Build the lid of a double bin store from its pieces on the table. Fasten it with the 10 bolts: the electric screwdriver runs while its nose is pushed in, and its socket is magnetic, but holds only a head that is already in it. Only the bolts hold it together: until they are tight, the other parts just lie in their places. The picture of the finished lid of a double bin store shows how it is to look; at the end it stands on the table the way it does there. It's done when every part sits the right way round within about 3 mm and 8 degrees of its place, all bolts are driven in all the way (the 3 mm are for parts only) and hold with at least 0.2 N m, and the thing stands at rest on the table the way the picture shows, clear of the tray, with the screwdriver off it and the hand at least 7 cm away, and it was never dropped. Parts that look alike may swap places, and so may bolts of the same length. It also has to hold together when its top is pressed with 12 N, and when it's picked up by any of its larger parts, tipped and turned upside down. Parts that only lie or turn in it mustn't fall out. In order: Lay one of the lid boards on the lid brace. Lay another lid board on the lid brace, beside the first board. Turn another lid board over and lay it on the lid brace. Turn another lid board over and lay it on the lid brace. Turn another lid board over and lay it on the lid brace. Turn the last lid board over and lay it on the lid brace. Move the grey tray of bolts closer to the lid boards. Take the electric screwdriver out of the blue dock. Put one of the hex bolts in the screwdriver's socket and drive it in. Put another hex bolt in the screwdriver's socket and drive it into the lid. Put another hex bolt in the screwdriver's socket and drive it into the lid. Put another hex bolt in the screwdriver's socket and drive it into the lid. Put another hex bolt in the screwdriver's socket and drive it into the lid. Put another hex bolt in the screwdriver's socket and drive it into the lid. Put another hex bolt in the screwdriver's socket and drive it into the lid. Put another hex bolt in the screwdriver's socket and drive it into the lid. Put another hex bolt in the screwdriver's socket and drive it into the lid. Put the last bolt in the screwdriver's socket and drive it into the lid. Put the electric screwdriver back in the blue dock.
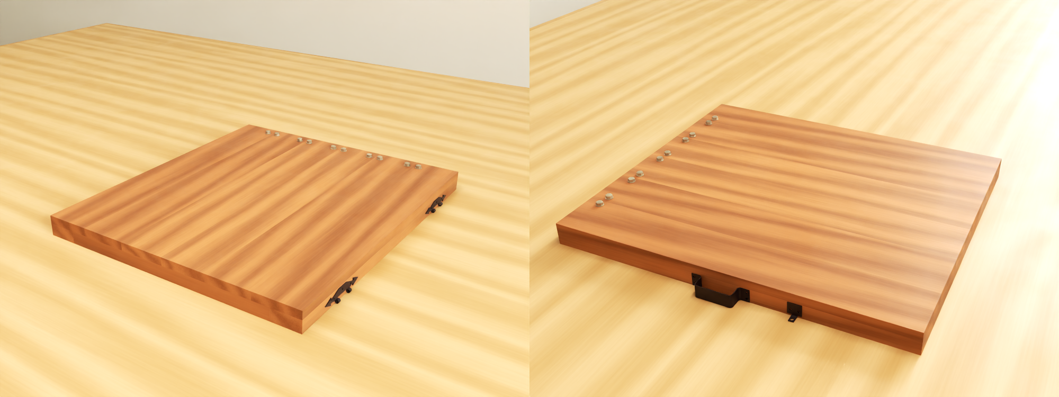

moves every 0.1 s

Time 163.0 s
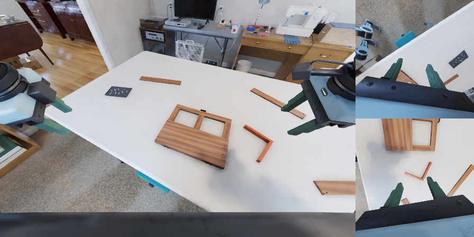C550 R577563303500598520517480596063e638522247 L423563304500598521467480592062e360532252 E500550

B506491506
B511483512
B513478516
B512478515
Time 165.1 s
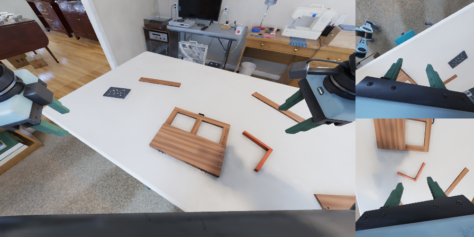C550 R575562305500598521513480597063e638522252 L420563302500598521464481591062e360532248 E498550

E430500
E419500
E431500
hold
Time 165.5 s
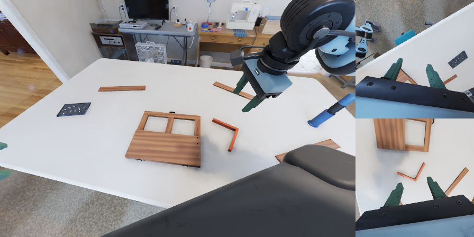C550 R548562325493598519483480596063e625522294 L403563274493598520437481575062e362532204 E480550

hold
hold
hold
hold
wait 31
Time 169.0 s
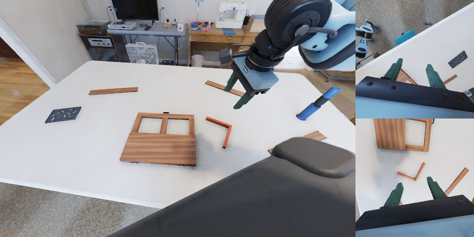C550 R545562327493598519479480596063e623522299 L401563270493598519434481573062e363532199 E478550

R501501501500501500538
R504504508501504500500
R508507516501508500500
R512512525502514500500
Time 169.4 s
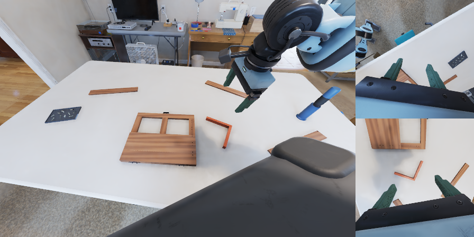C550 R547565332494598521488478597101e623523299 L401563270493598519434481573062e363532199 E478550

R516516533504520500500
R519519539506526501500
R522520542507531501500
R522520542509534502500
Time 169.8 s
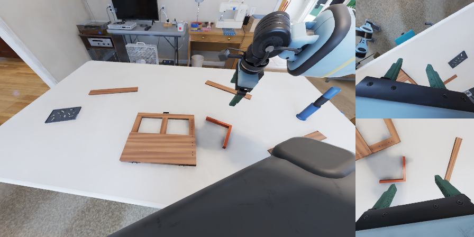C550 R556573349504595530529470591101e623527299 L401563270493598519434480573062e363532199 E478550

R521520542511536504500e496503504
R522519542513538505500
R522518542515539506500
R522520542516538508500
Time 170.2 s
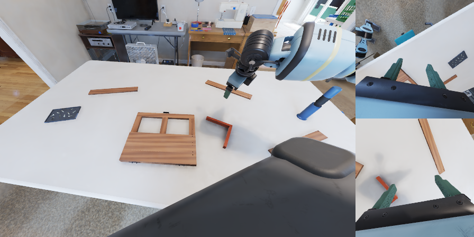C550 R566581367517589542575460553101e621529302 L401562270493598520434480573062e363532199 E478550

R521520542517538509500
R521520542519537510500
R519519542520535511500e487507512
R519518542520532511500
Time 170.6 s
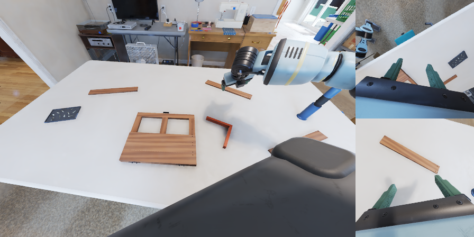C550 R575590386530580552594467495101e617532306 L401562270493598519434480573062e363532199 E478550

R519518543521529511500
R519518542520526511500
R518518540518523511500
R516517535515518509500
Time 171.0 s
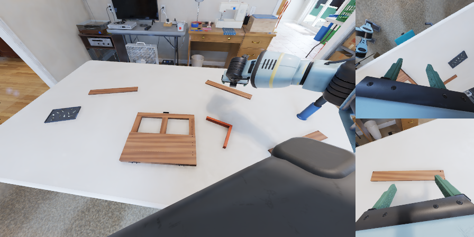C550 R584598403540570559588489453101e609538312 L401562270493598519434480573062e363532199 E478550

R514514529512513507500
R510510521508508505500
R506507514505504503500
R502503507
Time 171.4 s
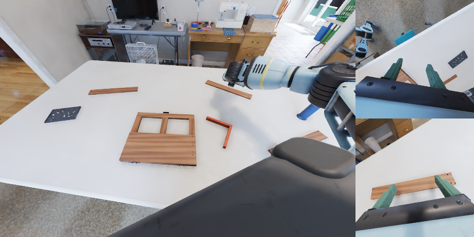C550 R588603412543566562582500443101e604543315 L401562270493598519435480573062e363532199 E478550

hold
hold
R500500500
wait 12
R501500501
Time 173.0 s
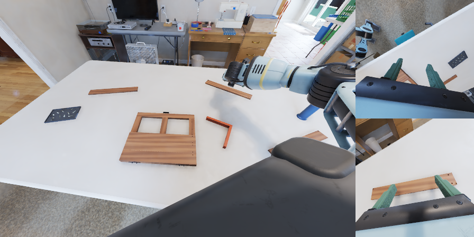C550 R588603412543566562583500444101e604543315 L401562270493598519434481573062e363532199 E478550

R504504506
R508509512500501500500e490502505
R512513518
R513514522
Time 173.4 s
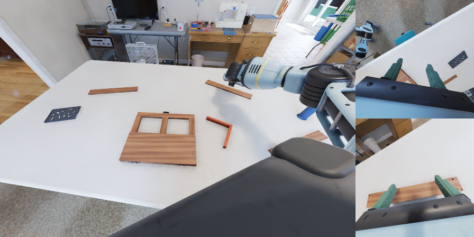C550 R592607418543566562582500443101e600544317 L401562270493598519434481573062e363532199 E478550

R514516521
R513516519
R509514513
R503513505
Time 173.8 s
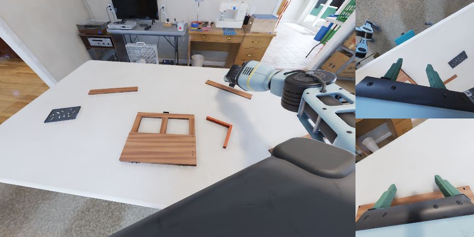C550 R597613425543566562582500443101e591550320 L401562270493598519434480573062e363532199 E478550

R501512500
R499511498
R497507496
R495503493
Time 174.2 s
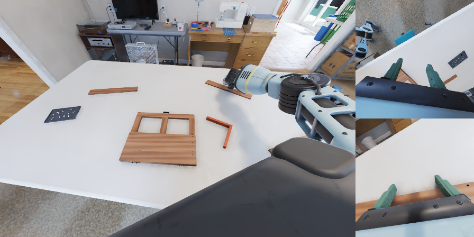C550 R596617424543566562582500443101e590553320 L401562270493598519435481573062e363532199 E478550

R494501491
R493500489
R491499485
R487500482
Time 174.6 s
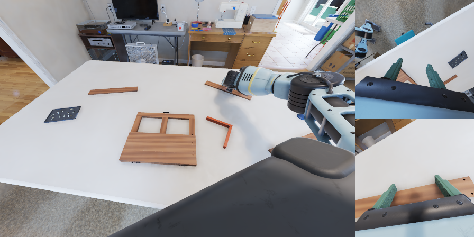C550 R592617418543565562582500443101e595550319 L401562270493598519435481573062e363532199 E478550

R485501480
R485502478
R486502478
R487503479e507495496
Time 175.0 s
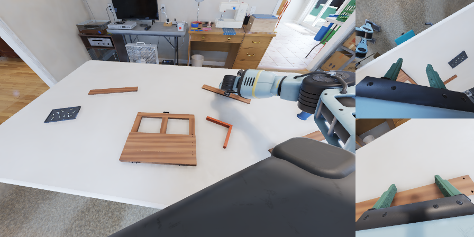C550 R586617409543565562582499443101e601549316 L401562270493598519434481573062e363532199 E478550

R486503480
R486503480
R485503480
R484502480
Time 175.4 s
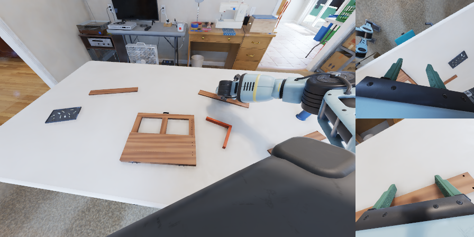C550 R580618401543565563583499444101e603548315 L401563270493598519434481573062e363532199 E478550

R485502480
R486502479
R486503479
R486503480
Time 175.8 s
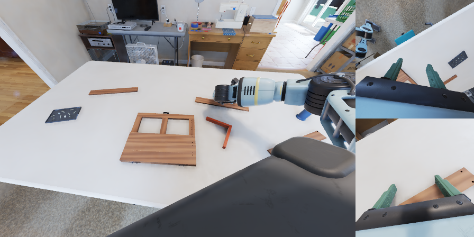C550 R574618392543565562582499443101e604548315 L401563270493598519434481573062e363532199 E478550

R485503480e499498501
R485502480
R486502481
R489502485
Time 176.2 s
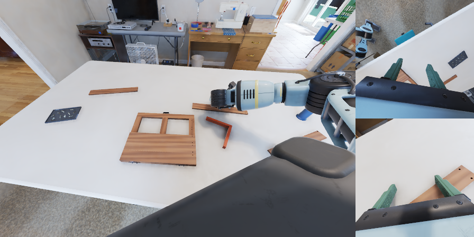C550 R568618384543565562582499443101e604548315 L401563270493598519434481573062e363532199 E478550

R493499490
R496495495
R500489500
R501486502
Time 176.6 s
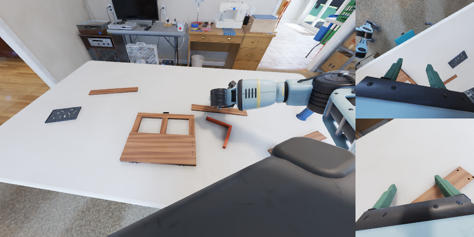C550 R567614382543566562582500443101e605547314 L401563270493598519434481573062e363532199 E478550

R497484495
R490483487
R487483482
R487484481e499492501
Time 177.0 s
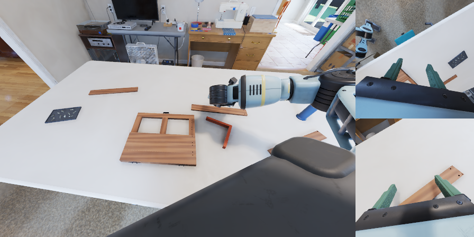C550 R563607376543566562582500443101e606545314 L401563270493598519434481573062e363532199 E478550

R490487484
R492491489
R496495494
hold
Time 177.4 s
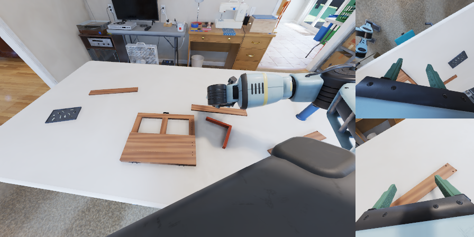C550 R560604372543566562582500443101e606543314 L401563270493598519435481573062e363532199 E478550

R500500500
hold
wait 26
R499497500
R496490501499499499500
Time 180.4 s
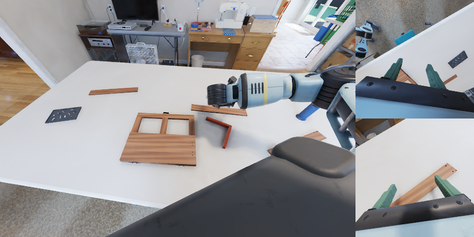C550 R560603372543566562582500443101e605543314 L401563270493598519434481573062e363532199 E478550

R492487502494494497500
R485493503483484492500
R480501504474474488500
R479506503470468488500e489488506
